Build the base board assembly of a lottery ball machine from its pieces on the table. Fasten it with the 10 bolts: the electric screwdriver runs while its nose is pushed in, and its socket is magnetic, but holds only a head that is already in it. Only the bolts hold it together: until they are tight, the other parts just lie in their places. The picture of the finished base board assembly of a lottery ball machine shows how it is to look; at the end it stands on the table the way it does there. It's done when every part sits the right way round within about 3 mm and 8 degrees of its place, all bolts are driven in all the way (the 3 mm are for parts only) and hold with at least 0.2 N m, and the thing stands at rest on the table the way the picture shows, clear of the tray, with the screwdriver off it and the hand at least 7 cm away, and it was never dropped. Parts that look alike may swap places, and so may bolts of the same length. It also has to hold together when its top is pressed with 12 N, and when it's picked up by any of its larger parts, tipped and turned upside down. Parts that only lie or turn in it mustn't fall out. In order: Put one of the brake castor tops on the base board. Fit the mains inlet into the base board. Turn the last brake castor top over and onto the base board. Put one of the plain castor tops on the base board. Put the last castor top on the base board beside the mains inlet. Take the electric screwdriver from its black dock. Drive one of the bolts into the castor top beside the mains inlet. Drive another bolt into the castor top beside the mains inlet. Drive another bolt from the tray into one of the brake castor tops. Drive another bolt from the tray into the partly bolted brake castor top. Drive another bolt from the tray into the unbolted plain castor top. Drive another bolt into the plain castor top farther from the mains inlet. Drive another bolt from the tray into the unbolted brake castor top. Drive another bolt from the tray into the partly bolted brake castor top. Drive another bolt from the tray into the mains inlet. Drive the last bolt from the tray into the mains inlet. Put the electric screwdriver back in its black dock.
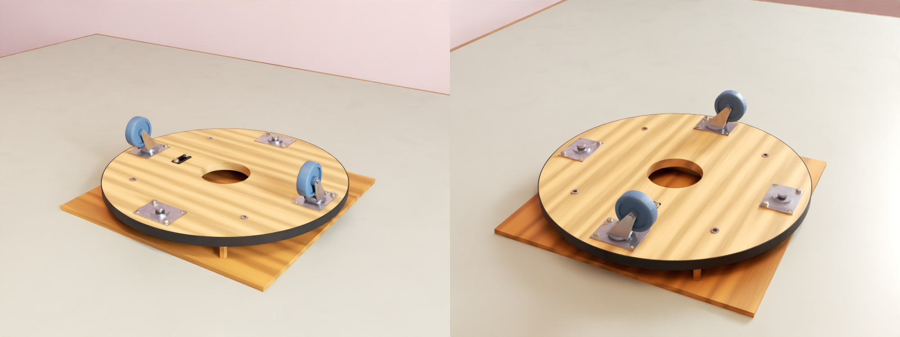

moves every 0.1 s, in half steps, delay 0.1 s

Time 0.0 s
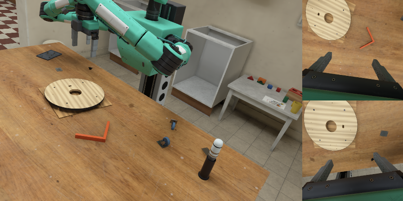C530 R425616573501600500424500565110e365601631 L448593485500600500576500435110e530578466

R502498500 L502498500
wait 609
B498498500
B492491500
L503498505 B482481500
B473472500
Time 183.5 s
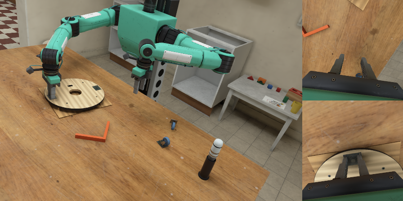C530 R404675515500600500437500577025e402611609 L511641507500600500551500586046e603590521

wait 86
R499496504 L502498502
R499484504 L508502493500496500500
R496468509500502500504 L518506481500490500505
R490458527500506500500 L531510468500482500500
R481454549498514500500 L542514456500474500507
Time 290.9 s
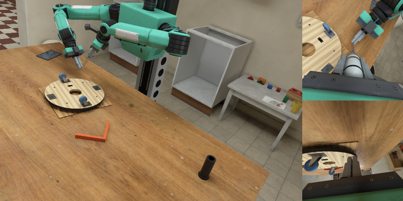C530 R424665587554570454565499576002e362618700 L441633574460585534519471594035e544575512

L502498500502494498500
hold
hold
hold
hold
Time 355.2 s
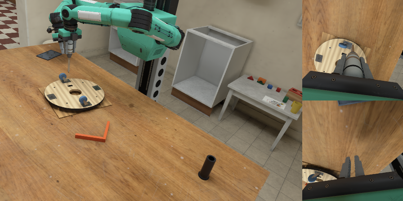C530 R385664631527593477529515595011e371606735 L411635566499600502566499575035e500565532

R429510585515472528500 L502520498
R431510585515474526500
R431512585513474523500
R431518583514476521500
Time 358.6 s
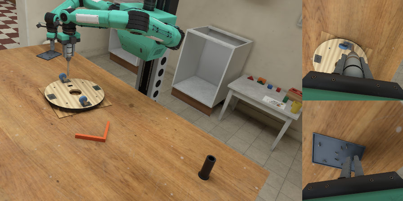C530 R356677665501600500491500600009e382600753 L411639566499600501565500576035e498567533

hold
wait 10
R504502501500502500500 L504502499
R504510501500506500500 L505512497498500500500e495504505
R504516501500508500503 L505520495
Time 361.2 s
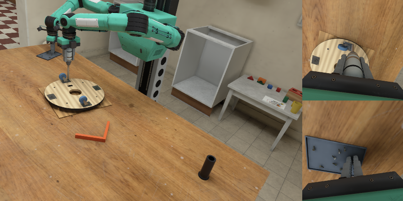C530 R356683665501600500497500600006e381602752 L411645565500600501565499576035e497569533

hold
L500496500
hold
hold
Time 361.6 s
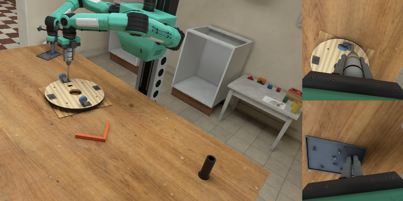C530 R356683665501600500497500600006e381602752 L411645566500600500565500576035e497569533

hold
hold
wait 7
R502500500500500500494
L502500500
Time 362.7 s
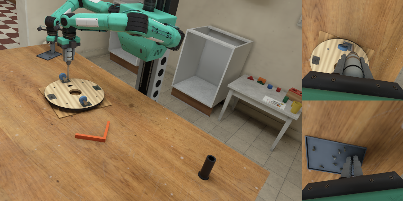C530 R356683665501600500497500600006e381602752 L411645566500600500565500576035e497569533

L502502498
L500502498
L501500496
L504500499
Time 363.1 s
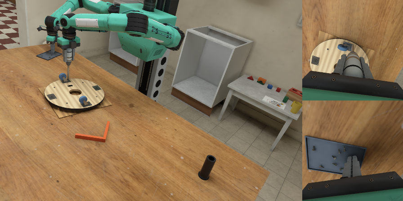C530 R356683665501600500497500600002e381602752 L411645565500600501565499576035e497569533

L506500501
L502500502
L498502502
L500504500
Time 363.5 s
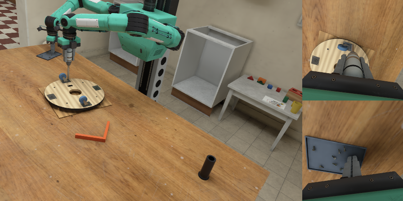C530 R356683665501600500497500600002e381602752 L411645566500600500565500576035e497569533

L504506499
L504508499
L502510498
hold
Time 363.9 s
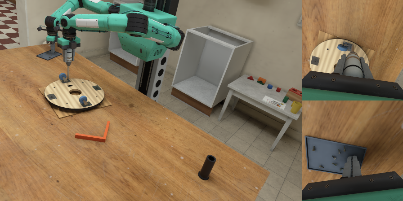C530 R356683665501600500497500600002e381602751 L411646565500600500565500576035e497570533

L502508498
hold
hold
L502506500
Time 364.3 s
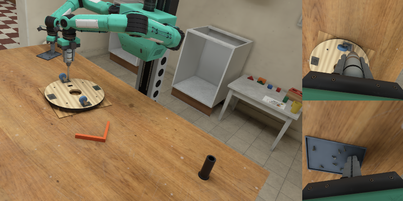C530 R356683665501600500497500600002e381602751 L411646565500600501565500576035e497570533

hold
hold
L502508498
hold
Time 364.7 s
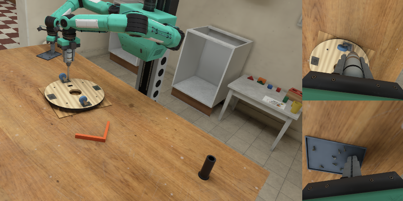C530 R356683665501600500497500600002e381602751 L411646566500600500565500576035e497570533

hold
hold
L502508498
hold
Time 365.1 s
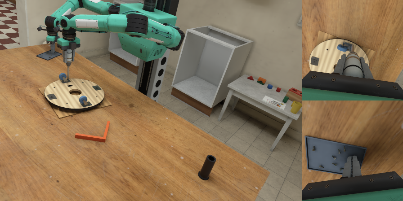C530 R356683665501600500497500600002e381602751 L411647565500600501565500576035e497570533

hold
hold
hold
hold
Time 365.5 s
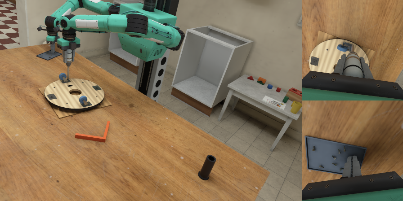C530 R356683665501600500497500600002e381602751 L411647565500600501565499576035e497570533

L502508500
hold
hold
hold
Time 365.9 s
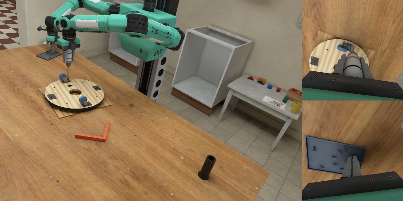C530 R356683665501600500497500600002e381602751 L411647565500600500565500576035e496570533

L504508501
hold
hold
hold
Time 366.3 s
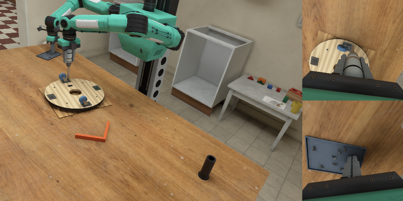C530 R356683665501600500497500600002e381602751 L411647566500600500565500576035e497570533

hold
L502508500
hold
hold
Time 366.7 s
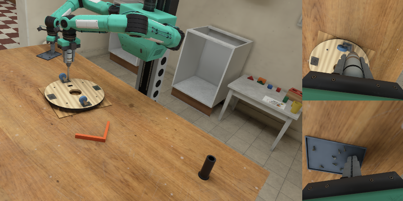C530 R356683665501600500497500600002e381602751 L411647566500600500565500576035e497570533

hold
hold
hold
hold
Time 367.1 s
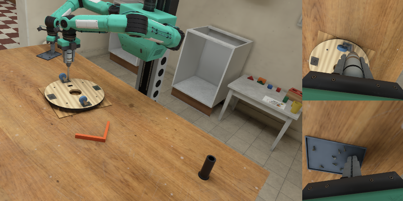C530 R356683665501600500497500600002e381602751 L411647566500600500564500577035e496570533

L502508500
hold
hold
hold
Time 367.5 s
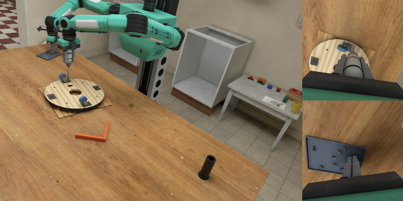C530 R356683665501600500497500600002e381602751 L411647566500600500565500576035e496570533

hold
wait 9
R502498498 L502506500
R502486498 L502494500
R507472495 L504480501
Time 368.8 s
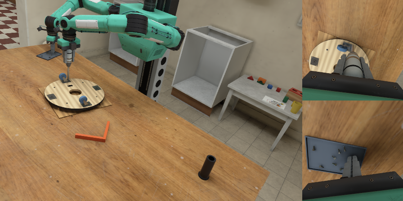C530 R356683665501600500497500600002e381602751 L411647566500600500565500576035e496570533

R521460480496504499500 L514464501503496505500
R537456459495508495500 L526446503507488508500e534470485
R556462440492512490500 L545442510515478516500
R567470424489518485500 L560450515524466522500
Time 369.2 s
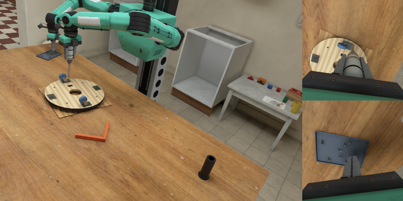C530 R360676661503600498500502600002e381601751 L414641566497600502562500579035e501566531

R575476416488522481500 L571462513531458525500
R578478412486522479500e470510451 L577470514538454524500
R577482416485524474500 L578476517539456521500
R577484418485526472500 L575482520537462518500
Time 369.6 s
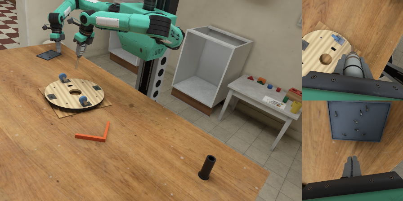C530 R378670640517598486519511598002e373604739 L430631569474594522533487593035e531564517

R575488418485526472500e474516449 L563494520530472513500
R574488414488526471500 L547502518521480509500e564522489
R572486413488526469500 L523512515511490504500
R573486415491526467500 L504514511506496501500
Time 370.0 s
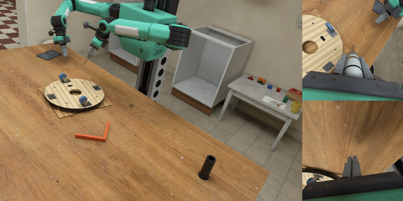C530 R394667622533590473540513591002e368608728 L442631573460586533517471594035e546569514

R573490415490524469500 L499510506
R573490415492522472500 L502502502
R575490418494518472500e483524429
R574492422493516474500
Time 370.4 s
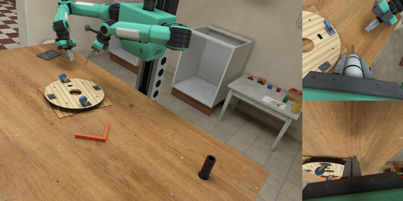C530 R407665605545581462556507583002e365613717 L441633574460585534516469594035e545570514

R564494430496512481500
R551496443497510487500
R537502463497506493500
R525508481497502495500
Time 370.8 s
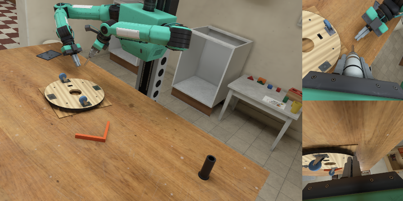C530 R421664590553572455564500577002e362617703 L441633574460585534516470594035e545570514

hold
hold
R502498500
hold
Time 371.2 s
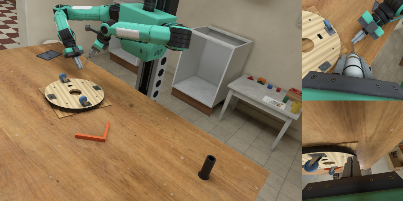C530 R424665587555570454565499576002e362619700 L441633574460585534516470594035e545570514

hold
hold
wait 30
L502500500502500502500
L500510498505500507500
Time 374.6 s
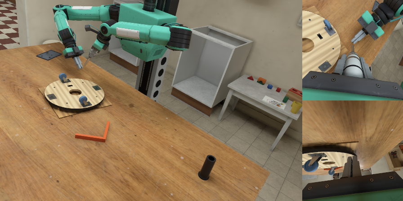C530 R424665587555570454565500576002e362619700 L441633574460585534516470594035e545570514

L500520498510500512500
L498524498513500515500
L496524499513500515500
L495518503
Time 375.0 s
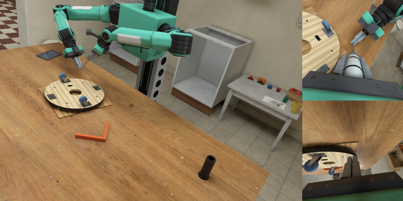C530 R424665587555570454565500576002e362619700 L441637574454579540518465592035e548577511

R502498502 L497508505501500504500
L496500507
hold
L500500498502500500500
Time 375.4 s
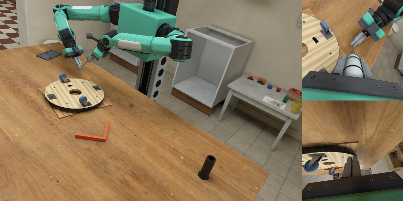C530 R423665587554570454565500576002e362619700 L439640574451576542520463591035e548580511

hold
R504496499500500500500 L504500501e500498500
hold
L499496504
